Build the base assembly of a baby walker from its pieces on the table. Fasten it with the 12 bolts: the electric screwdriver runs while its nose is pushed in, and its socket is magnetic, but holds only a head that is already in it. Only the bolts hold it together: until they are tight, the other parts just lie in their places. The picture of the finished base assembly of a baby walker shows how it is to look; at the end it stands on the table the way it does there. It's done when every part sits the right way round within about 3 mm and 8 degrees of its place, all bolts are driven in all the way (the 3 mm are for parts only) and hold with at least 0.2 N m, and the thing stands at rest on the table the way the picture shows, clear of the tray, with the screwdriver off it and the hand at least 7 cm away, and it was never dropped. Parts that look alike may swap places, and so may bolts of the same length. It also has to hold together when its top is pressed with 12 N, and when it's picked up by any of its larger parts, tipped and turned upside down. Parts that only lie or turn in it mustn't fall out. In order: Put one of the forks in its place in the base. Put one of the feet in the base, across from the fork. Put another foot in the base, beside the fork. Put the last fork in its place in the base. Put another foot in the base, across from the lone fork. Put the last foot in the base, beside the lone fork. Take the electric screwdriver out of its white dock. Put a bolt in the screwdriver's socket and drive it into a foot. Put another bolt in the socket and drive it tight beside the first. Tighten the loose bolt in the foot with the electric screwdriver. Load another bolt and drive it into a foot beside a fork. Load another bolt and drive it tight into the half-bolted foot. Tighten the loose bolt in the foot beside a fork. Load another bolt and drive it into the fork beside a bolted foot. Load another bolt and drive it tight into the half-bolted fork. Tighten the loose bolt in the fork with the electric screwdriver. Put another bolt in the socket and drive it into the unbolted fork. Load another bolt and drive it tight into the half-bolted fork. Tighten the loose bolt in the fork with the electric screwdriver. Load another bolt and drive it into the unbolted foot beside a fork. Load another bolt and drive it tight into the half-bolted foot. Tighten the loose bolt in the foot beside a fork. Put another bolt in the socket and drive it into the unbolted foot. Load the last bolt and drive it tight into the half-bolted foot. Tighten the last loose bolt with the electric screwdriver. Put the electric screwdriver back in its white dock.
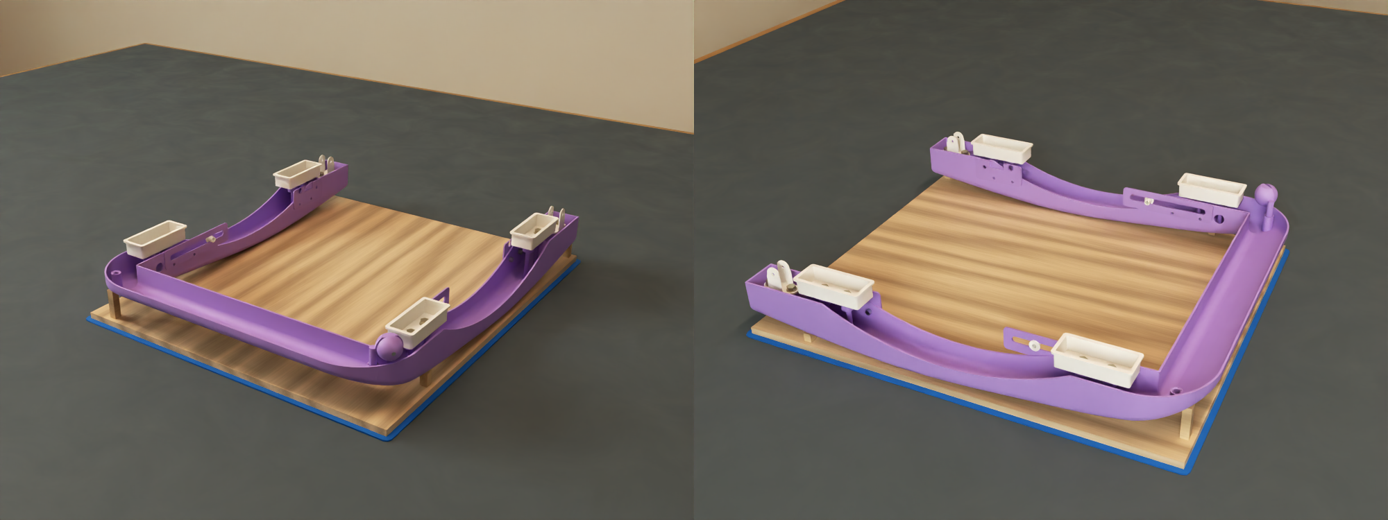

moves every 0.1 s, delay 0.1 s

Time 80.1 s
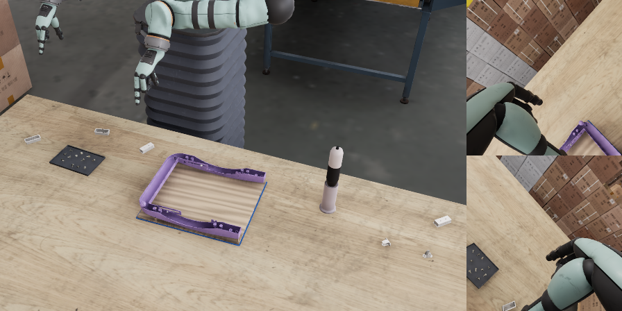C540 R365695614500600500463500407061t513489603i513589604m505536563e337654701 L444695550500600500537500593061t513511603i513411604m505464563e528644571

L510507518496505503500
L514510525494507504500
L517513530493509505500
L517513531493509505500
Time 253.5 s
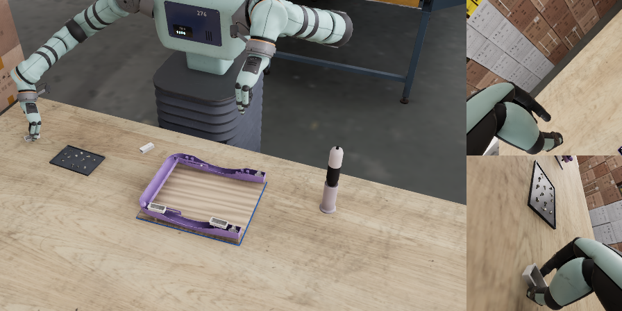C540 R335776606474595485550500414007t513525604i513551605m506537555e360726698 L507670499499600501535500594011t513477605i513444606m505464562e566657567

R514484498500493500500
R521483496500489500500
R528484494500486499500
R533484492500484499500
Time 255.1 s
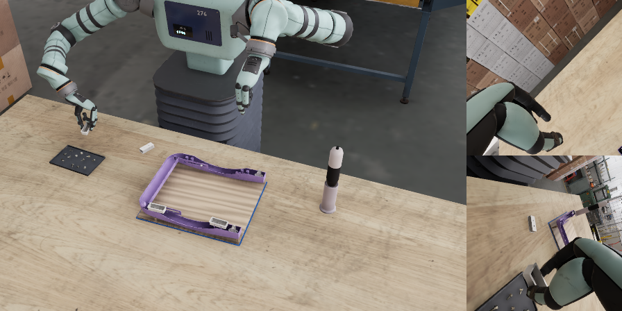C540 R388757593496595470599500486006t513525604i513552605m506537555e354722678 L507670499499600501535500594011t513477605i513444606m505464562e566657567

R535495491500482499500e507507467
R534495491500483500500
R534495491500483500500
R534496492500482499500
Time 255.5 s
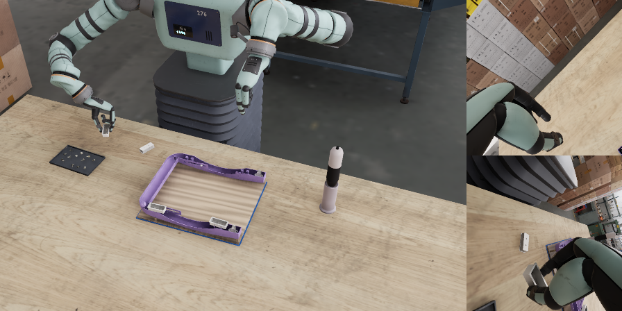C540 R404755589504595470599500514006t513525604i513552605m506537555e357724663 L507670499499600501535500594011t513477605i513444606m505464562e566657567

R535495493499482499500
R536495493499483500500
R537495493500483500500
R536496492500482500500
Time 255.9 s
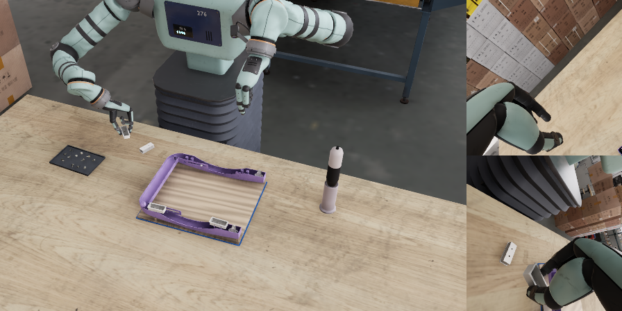C540 R419754585512595472592500540006t513525604i513552605m506537555e362724648 L507670499499600501535500594011t513477605i513444606m505464562e566657567

R536498491500482500500e525502464
R536500491500483499500
R535502491500483499500
R535504491499483500500
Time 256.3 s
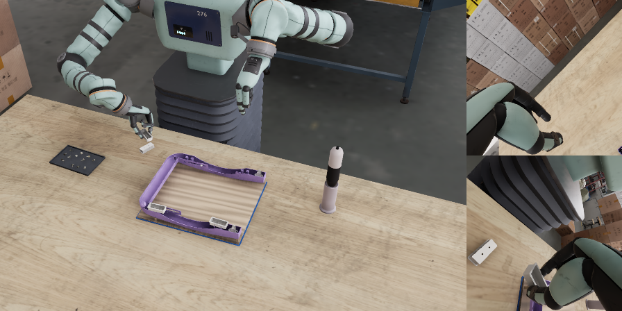C540 R436754581520595477577499563006t513525604i513552605m506537555e372725632 L507670499499600501535500594011t513477605i513444606m505464562e566657567

R535505492499483500500
R534505492499482500500
R534506493500482500500
R532507493500484500500
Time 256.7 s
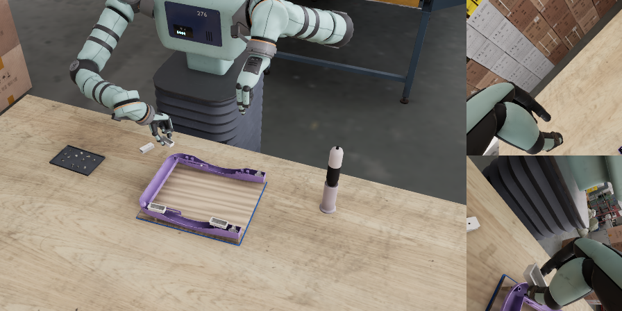C540 R452757576525595483557499582006t513525604i513552605m506537555e386723619 L507670499499600501535500594011t513477605i513444606m505464562e566657567

R528508494499486500500
R523508495499489500500
R516508497499492500500
R509506499499496499500
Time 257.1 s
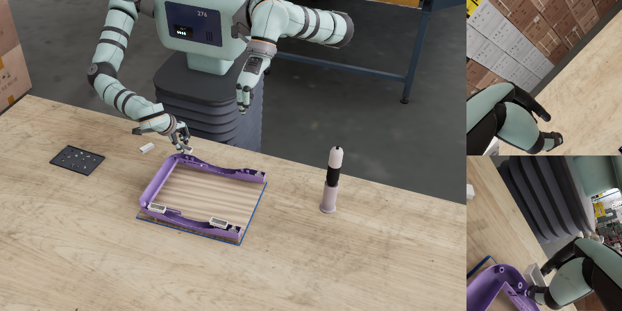C540 R465761573528595490538498593006t513525604i513552605m506537555e401720611 L507670499499600501535500594011t513477605i513444606m505464562e566657567

R503504501
R500502501499500500500
R499500501
hold
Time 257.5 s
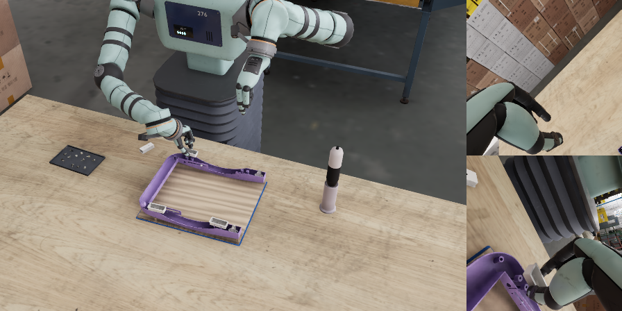C540 R467764572529595491534499594006t513525604i513552605m506537555e405721610 L507670499499600501535500594011t513477605i513444606m505464562e566657567

hold
hold
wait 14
R499499502500499499500
R499500502500499498500
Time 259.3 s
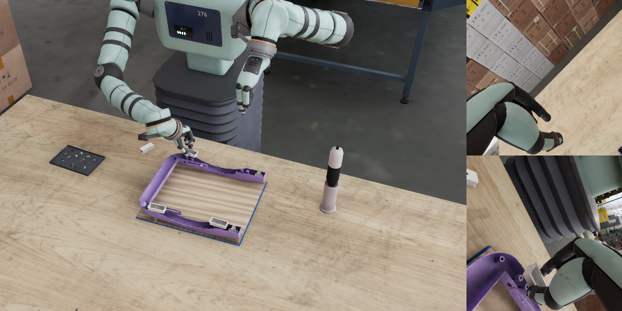C540 R467764572529595490534499594006t513525604i513552605m506537555e405721610 L507670499499600501535500594011t513477605i513444606m505464562e566657567

R498502501500499496500
R497504501500498494500
R498505501500498495500
R499504501500499497500
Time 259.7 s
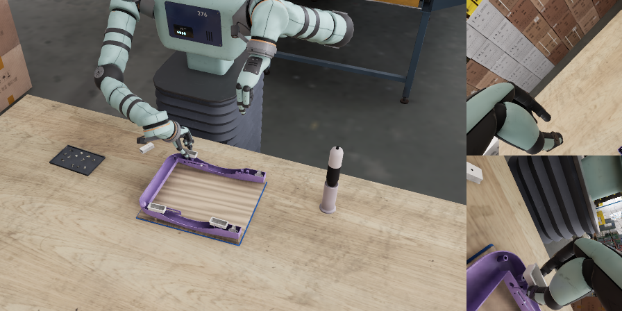C540 R467765572535593491532497595006t513525604i513552605m506537555e405722612 L507670499499600501535500594011t513477605i513444606m505464562e566657567

R499503501500500498500
R499502501
hold
R500500502
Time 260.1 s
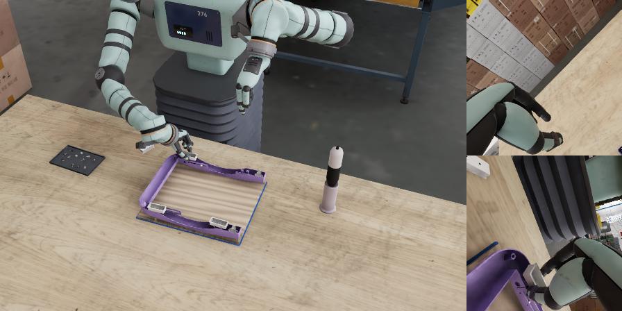C540 R467767572538592492531496595006t513525604i513552605m506537555e405724612 L507670499499600501535500594011t513477605i513444606m505464562e566657567

hold
hold
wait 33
Rt502505499
hold
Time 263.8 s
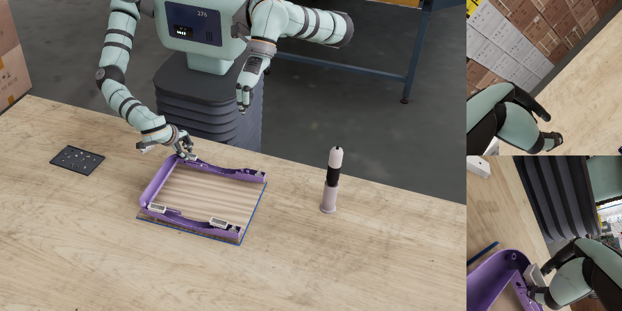C540 R467768572538592492531496595006t513525604i513552605m506537555e405724613 L507670499499600501535500594011t513477605i513444606m505464562e566657567

hold
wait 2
Rt501506499
hold
hold
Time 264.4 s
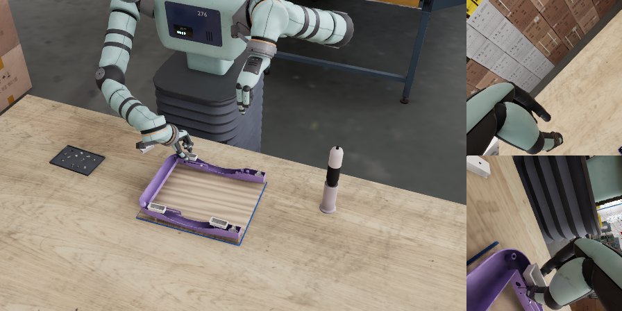C540 R467768572538592492531496595006t514525604i513552605m506537555e405724613 L507670499499600501535500594011t513477605i513444606m505464562e566657567

Rt500503499i500497499
Rt500501500i500499500
Rt500499500i500501500
Rt500498500i500501500
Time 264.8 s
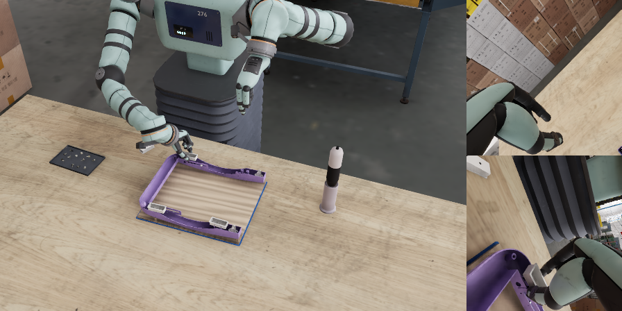C540 R467768572538592492531496595007t513525604i513552606m506537555e405724613 L507670499499600501535500594011t513477605i513444606m505464562e566657567

Rt501497500i500502500
Rt501497500i500503500
Rt500492500i500508500m500500502
Rt500491500
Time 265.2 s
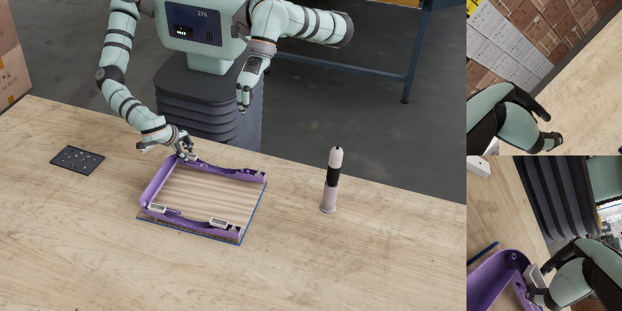C540 R467768572538592492531496595011t513522604i513555606m506537555e405724613 L507670499499600501535500594011t513477605i513444606m505464562e566657567

Rt500492500m500500505
Rt500499500m500500505
R499497501 L498499503500500501500t500504500i500496500
R499496501 L497502505500500502500t500505500i500495500
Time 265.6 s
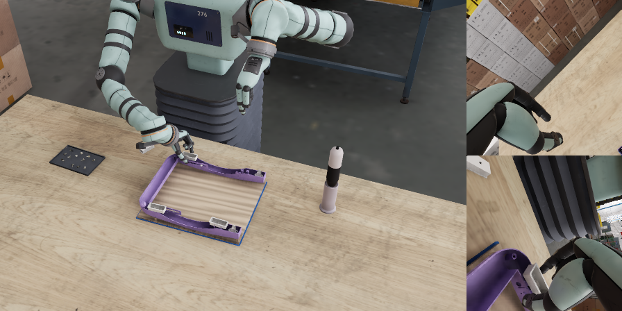C540 R467768572538592492531496595021t513515604i513561606m506536561e405724613 L507670499498600501535500594011t513477605i513444606m505464562e566657567

R500494502t500496500i500505500 L494506508501500505500
R500490502t500490500i500511500m500500501 L489512512502500508500
R498487502t500486500i500514500 L485517516503500512500
R495485504500501499500 L482522519503500515500
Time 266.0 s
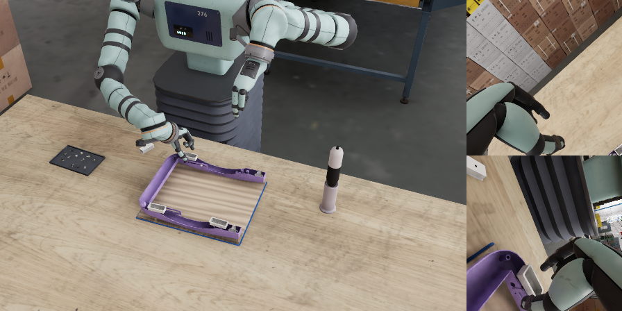C540 R467765573538592492531496595030t513510604i513569606m506536562e405723612 L503675503489599503535501594018t513482605i513440606m505464563e569659568

R490485507499503498500 L480525521504500517500
R484486511498505498500 L479525523504500517500
R479489515498507497500 L479526524504499517500
R475494518498508496500e471515525 L478527524504500518500
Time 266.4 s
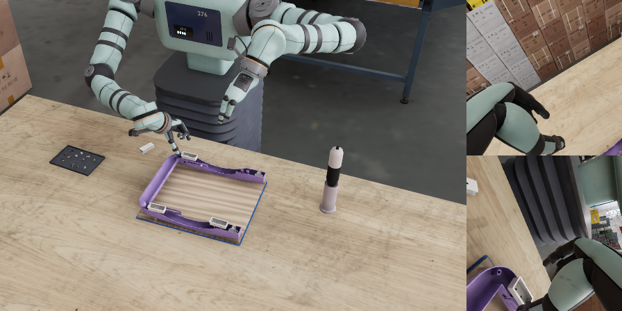C540 R462759576539591487536497593042t513502604i513576606m506536562e397723615 L494686511465593507534505594018t513482605i513440606m505464563e576664572

R473498519498509496500 L478527523504500518500
R472502518497510496500 L479528523504500518500
R472504518497510496500 L479529523504500518500
R473505520497509496500 L478530523504500517500
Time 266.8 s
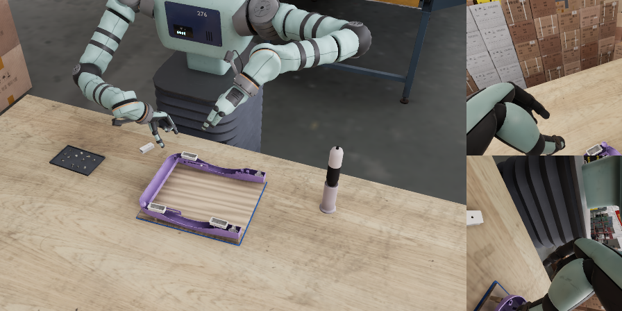C540 R450759583542588476550499587042t513502604i513576606m506536562e383730628 L484699521442580512531508595018t513482605i513440606m505464563e581669576

R474506520497509496500 L478530523504500517500
R475509519498509497500 L478530524504500518500
R476512517498508497500e492513539 L478530524504500518500
R477515516498507497500 L478529524503500517500
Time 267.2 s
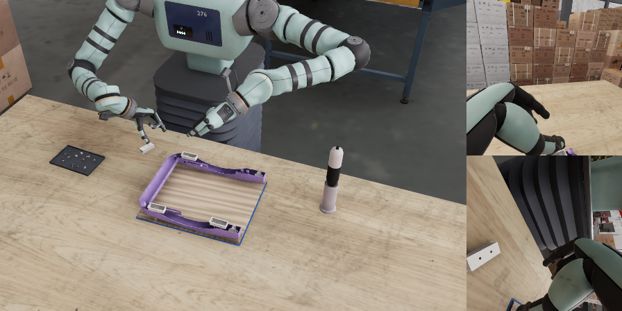C540 R438762591542584467562500579042t513502604i513576606m506536562e374736646 L474712531423561517529510595018t513482605i513440606m505464563e582680576

R481515514498506497500 L478529524503500517500
R485513510498505498500 L478529522504499518500
R490510507499504499500 L477529521504499518500
R495507504 L477530523503499517500
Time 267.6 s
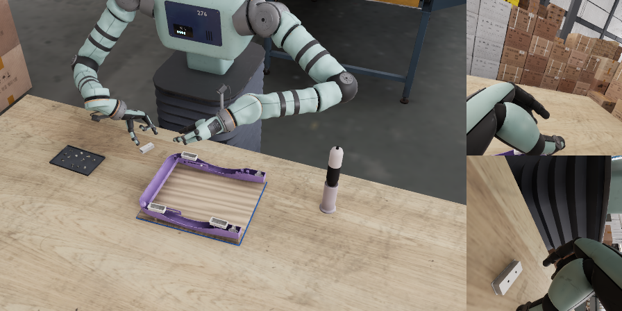C540 R431769596543581460568500573042t513502604i513576606m506536562e373741660 L464725541409537519525512596018t513482605i513440606m505464563e579710581

R498503502 L477529523503499517500
L477529523503499517500
L478527521503499516500
L481523519503500514500
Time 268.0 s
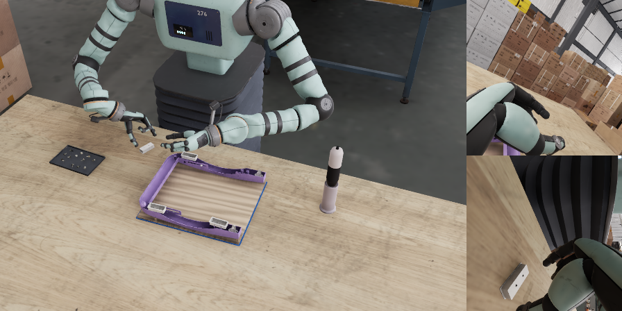C540 R430771596542581460569500572042t513502604i513576606m506536562e373741663 L454737551403512520521513597018t513482605i513440606m505464563e568738596

L486517515502500510500
L491511509502500507500
L495506505501500504500
hold
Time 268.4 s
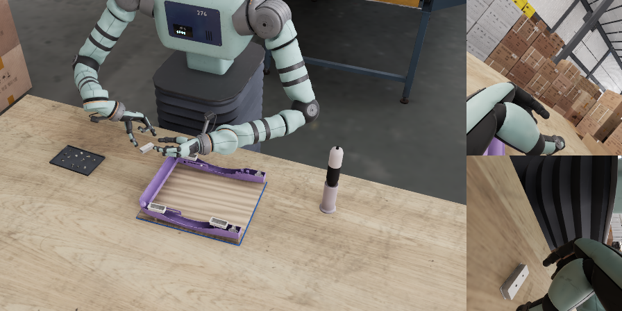C540 R430770597542581460569500572042t513502604i513576606m506536562e373741663 L448744556402497520519513597018t513482605i513440606m505464563e559747605

hold
hold
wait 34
R501500501
R501502500499501500500
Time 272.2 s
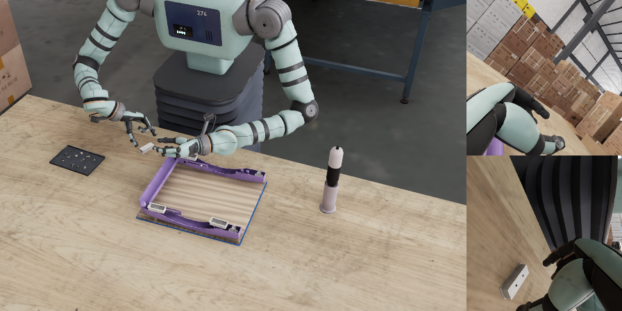C540 R430770597542581460569500572042t513502604i513576606m506536562e373741663 L448744556402497520519513597018t513482605i513440606m505464563e558748606

R501505500499502500500
R501508500500502500500
R501510501
R500511501500501500500
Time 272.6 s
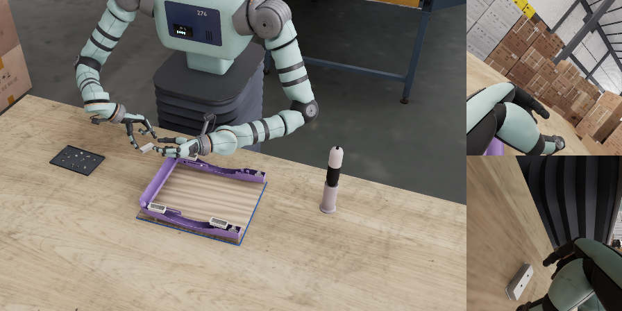C540 R430773596542581459571500571042t513502604i513576606m506536562e375743664 L448744556402497520519513597018t513482605i513440606m505464563e558748606

R499509501
R500506501
R500504500
R500502500
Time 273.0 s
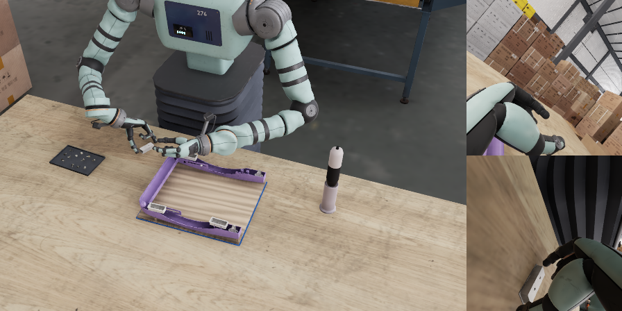C540 R430778596541581459571500570042t513502604i513576606m506536562e376744665 L448744556402497520519513597018t513482605i513440606m505464563e558748606

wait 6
Rt500500501
hold
hold
hold
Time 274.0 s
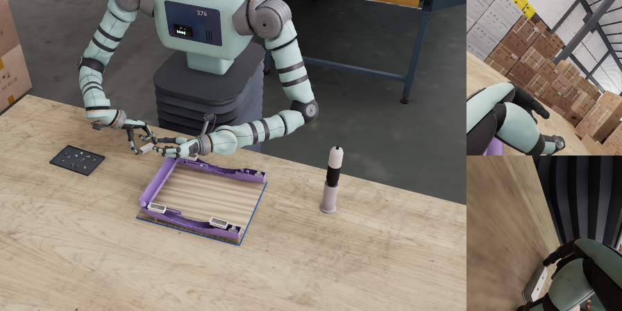C540 R430778596541581458571500570042t512502605i513577606m506536562e377744665 L448744556402497520519513597018t513482605i513440606m505464563e558748606

Rt501505500i501495500m500500498
Rm500500497
Rt501505500i500495500
Rt501505500i500495501m500500497
Rt501502500i500498501m500500497
Rt501500500i501500500
Ri501501500
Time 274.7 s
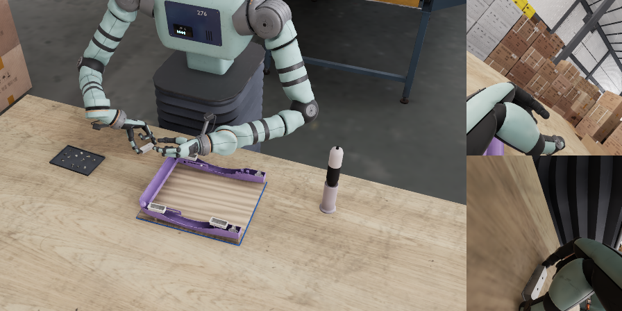C540 R430778596541581458571500570035t512507605i512572606m506537557e377744665 L448744556402497520519513597018t513482605i513440606m505464563e558748606

Rt501498500i501502500m500500501
Rt501497500i500502500m500500502
hold
Ri500502500m500500502
Rt501500500i501499500
Rt501505500i501495500
Rm500500498
Rt501505500i501495500 L501499501501499499500
Rt501504500i501495500m500500497 L501498502
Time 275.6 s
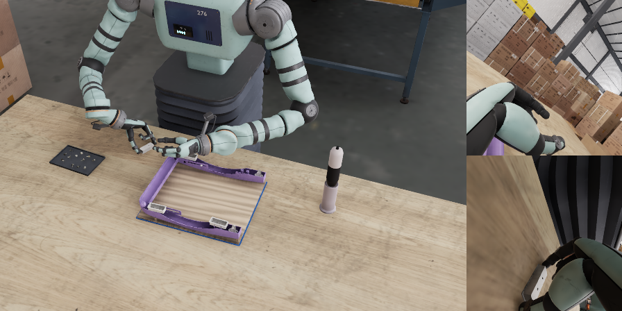C540 R430778596541581458571500570035t512507605i512572606m506537559e377744665 L448744556402497520519513597018t513482605i513440606m505464563e558748606

Rt501504500i501495500 L501496503503499498500
R500499500t501504500i501495500m500500498 L501495503505497496500
R500497500t501505499i501494499m500501498 L502495504506496494500
R500493501t501505499i501494499 L503495506507496493500
